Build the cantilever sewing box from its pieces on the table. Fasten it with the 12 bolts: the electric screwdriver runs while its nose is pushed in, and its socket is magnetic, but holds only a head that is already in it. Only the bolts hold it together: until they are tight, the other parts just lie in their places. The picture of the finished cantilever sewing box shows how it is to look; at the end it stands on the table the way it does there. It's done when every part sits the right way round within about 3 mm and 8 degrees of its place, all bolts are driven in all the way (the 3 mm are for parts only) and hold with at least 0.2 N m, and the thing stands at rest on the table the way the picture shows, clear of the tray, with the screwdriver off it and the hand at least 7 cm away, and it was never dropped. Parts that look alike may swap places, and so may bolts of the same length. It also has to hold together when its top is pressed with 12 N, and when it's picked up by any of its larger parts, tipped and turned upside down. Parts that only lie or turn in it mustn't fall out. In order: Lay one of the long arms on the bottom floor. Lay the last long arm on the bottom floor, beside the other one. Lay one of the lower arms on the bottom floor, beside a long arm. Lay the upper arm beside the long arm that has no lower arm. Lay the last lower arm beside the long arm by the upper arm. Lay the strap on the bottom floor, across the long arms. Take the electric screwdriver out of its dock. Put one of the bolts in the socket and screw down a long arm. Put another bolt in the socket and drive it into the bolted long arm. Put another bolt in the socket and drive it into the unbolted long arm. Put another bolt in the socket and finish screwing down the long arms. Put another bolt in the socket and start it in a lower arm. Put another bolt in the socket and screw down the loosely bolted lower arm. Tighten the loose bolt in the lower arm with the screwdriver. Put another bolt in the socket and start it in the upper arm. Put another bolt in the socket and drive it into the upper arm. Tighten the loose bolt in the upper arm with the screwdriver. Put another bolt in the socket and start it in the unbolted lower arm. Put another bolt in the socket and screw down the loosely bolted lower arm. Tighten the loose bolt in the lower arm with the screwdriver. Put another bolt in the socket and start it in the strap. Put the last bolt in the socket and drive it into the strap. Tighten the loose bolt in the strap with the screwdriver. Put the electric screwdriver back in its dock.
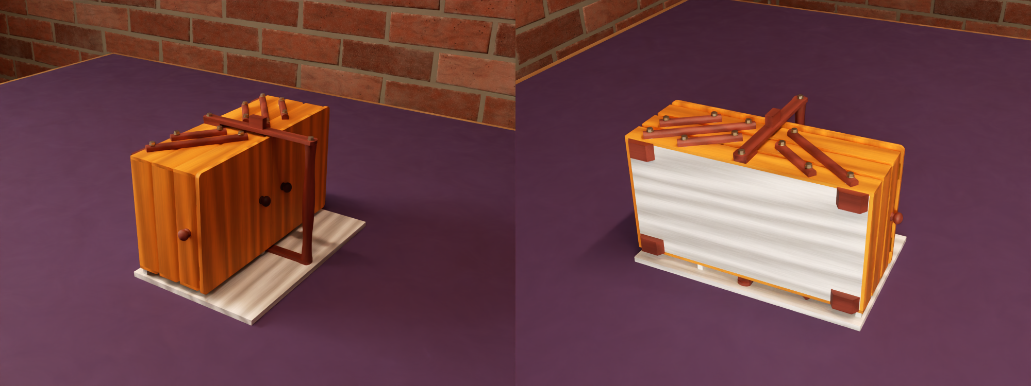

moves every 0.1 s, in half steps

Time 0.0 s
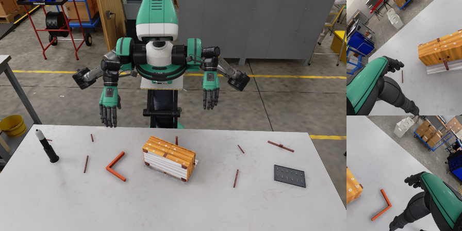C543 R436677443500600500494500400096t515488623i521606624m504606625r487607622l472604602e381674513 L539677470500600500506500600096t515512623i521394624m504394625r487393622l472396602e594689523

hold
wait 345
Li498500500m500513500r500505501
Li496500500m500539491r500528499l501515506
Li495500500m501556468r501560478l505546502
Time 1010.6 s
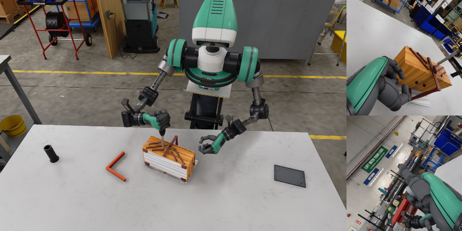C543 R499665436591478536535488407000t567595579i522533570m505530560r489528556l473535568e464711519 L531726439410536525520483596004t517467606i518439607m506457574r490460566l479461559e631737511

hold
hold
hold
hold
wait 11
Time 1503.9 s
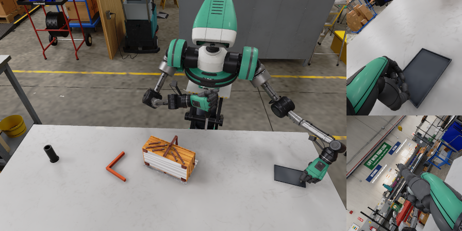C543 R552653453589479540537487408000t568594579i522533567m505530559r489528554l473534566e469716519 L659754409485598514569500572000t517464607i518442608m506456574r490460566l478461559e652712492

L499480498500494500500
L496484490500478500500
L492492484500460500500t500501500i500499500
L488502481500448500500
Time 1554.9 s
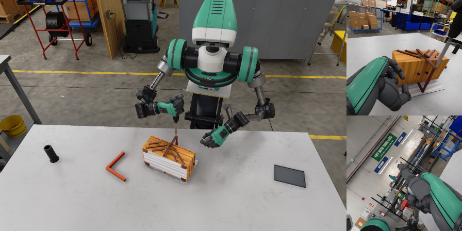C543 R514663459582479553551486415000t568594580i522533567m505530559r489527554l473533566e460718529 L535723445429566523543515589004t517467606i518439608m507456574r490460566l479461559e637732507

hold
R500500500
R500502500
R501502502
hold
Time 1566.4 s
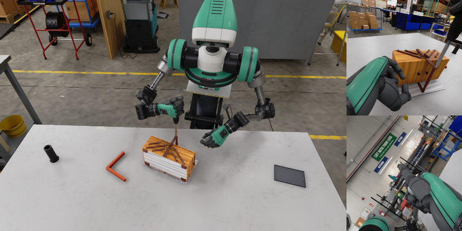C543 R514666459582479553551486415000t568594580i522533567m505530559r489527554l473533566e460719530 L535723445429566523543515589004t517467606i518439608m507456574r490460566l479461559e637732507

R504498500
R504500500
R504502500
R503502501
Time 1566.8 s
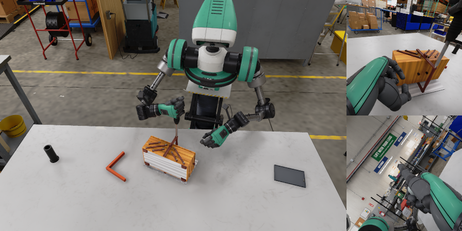C543 R515666459582479553551486415000t568594580i522533567m505530559r489527554l473533565e461719530 L535723445429566523543515589004t517467606i518439608m507456574r490460566l479461559e637732507

hold
R500500500
R500502500
hold
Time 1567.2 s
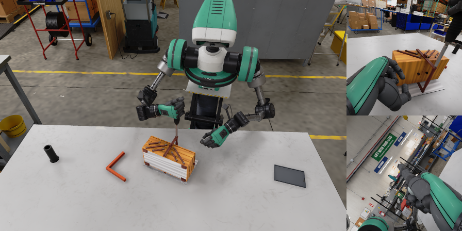C543 R515667459582479553551486415000t568594580i522533567m505530559r489527554l473533565e461719530 L535723445429566523543515589004t517467606i518439608m507456574r490460566l479461559e637732507

R501500502
hold
R501500502
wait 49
R500502500
R500504500
R501508502
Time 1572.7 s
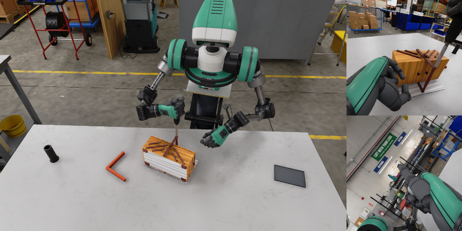C543 R515667459582479553551486415000t568594580i522533567m505530559r489527554l473533565e461719530 L535723445429566523543515589004t517467606i518439608m507456574r490460566l479461559e637732507

R501510502
R500510500
hold
hold
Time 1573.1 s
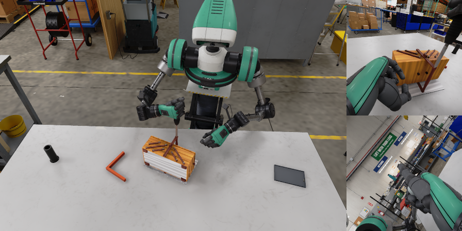C543 R515668459583480553551485415000t568594580i522533567m505530559r489527554l473533566e461719530 L535723445429566523543515589004t517467606i518439608m507456574r490460566l479461559e637732507

hold
hold
R499508498
hold
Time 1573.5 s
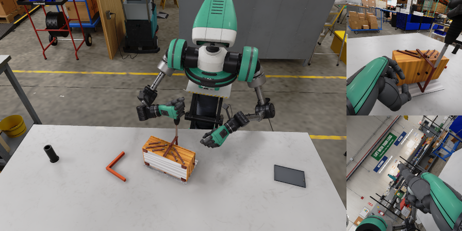C543 R515668459583480553551485415000t568594580i522533567m505530559r489527554l473533566e461719530 L535723445429566523543515589004t517467606i518439608m507456574r490460566l479461559e637732507

hold
hold
R501502497
R501500497e495496503
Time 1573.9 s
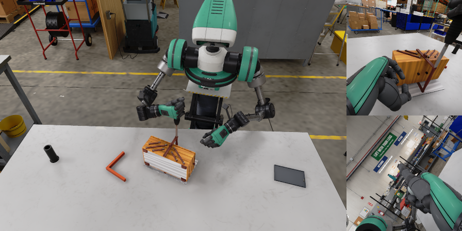C543 R516668459583480553551485415000t568594580i522533567m505530559r489527554l473533566e461719530 L535723445429566523543515589004t517467606i518439608m507456574r490460566l479461559e637732507

R499498498
R499498498
R499500498
hold
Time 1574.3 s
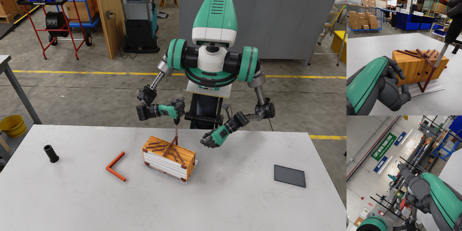C543 R515667459583480553551486415000t568594580i522533567m505530559r489527554l473533565e460719530 L535723445429566523543515589004t517467606i518439608m507456574r490460566l479461559e637732507

hold
hold
hold
hold
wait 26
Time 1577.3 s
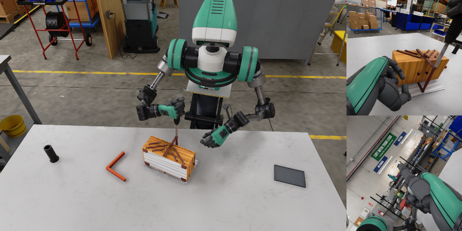C543 R515667459583480553551486415000t568594580i522533567m505530559r489527554l473533565e460719530 L535723445429566523543515589004t517467606i518439608m507456574r490460566l479461559e637732507

hold
hold
hold
hold
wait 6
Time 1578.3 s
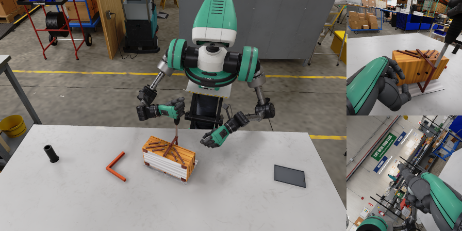C543 R515667459583480553551486415000t568594580i522533567m505530559r489527554l473533565e460719530 L535723445429566523543515589004t517467606i518439608m507456574r490460566l479461559e637732507

hold
hold
hold
hold
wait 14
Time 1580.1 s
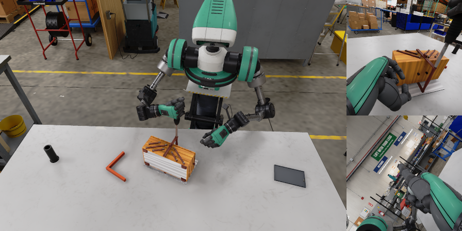C543 R515667459583480553551486415000t568594580i522533567m505530559r489527554l473533565e460719530 L535723445429566523543515589004t517467606i518439608m507456574r490460566l479461559e637732507

hold
hold
hold
hold
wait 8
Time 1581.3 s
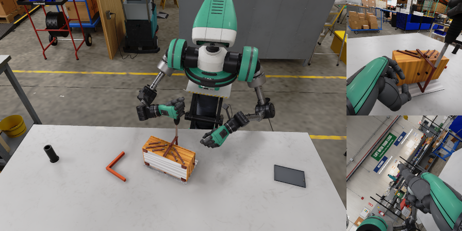C543 R515667459583480553551486415000t568594580i522533567m505530559r489527554l473533565e460719530 L535723445429566523543515589004t517467606i518439608m507456574r490460566l479461559e637732507

hold
hold
hold
hold
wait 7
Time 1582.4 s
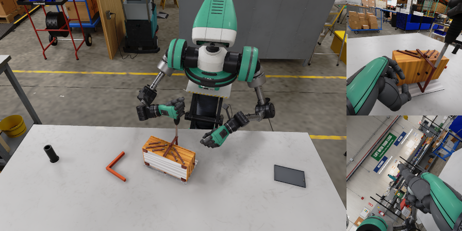C543 R515667459583480553551486415000t568594580i522533567m505530559r489527554l473533565e460719530 L535723445429566523543515589004t517467606i518439608m507456574r490460566l479461559e637732507

hold
hold
hold
hold
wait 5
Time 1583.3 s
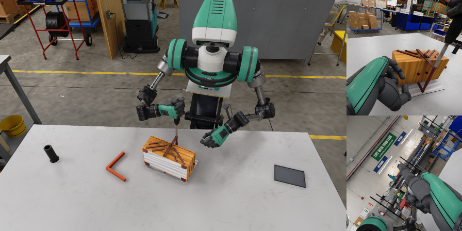C543 R515667459583480553551486415000t568594580i522533567m505530559r489527554l473533565e460719530 L535723445429566523543515589004t517467606i518439608m507456574r490460566l479461559e637732507

hold
hold
hold
hold
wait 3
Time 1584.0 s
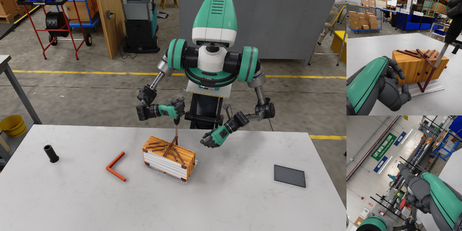C543 R515667459583480553551486415000t568594580i522533567m505530559r489527554l473533565e460719530 L535723445429566523543515589004t517467606i518439608m507456574r490460566l479461559e637732507

hold
hold
hold
hold
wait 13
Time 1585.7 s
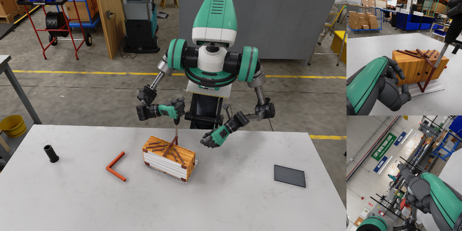C543 R515667459583480553551486415000t568594580i522533567m505530559r489527554l473533565e460719530 L535723445429566523543515589004t517467606i518439608m507456574r490460566l479461559e637732507

hold
hold
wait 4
L506500494499496498500
R500500500 L517502485500492496500
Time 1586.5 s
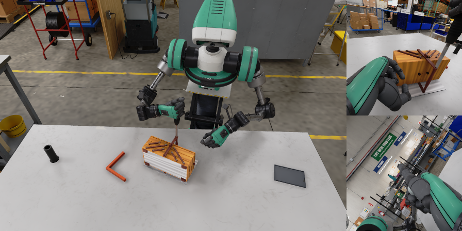C543 R515667459583480553551486415000t568594580i522533567m505530559r489527554l473533565e460719530 L536723444429567522542515589004t517467606i518439608m507456574r490460566l479461559e637732507

R500498500 L535504474499486494500
R500496500 L553506460498478492500
R500492500 L566508450498472489500
R501486502 L575508442498468489500i500501500
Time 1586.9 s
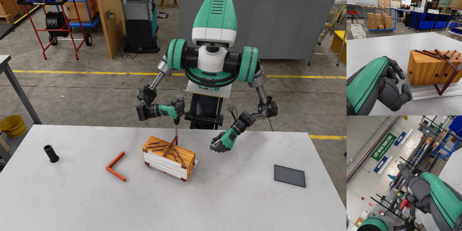C543 R515667459582479553551486415000t568594580i522533567m505530559r489527554l473533565e460719530 L546725436430571512530514594004t517467606i518439608m507456574r490460566l479461559e641731509

R501482502 L578510440497468488500
R502484503 L579510442497468488500
R501484502 L579510442497466488500t500499501
R503480501 L580510443497466488500
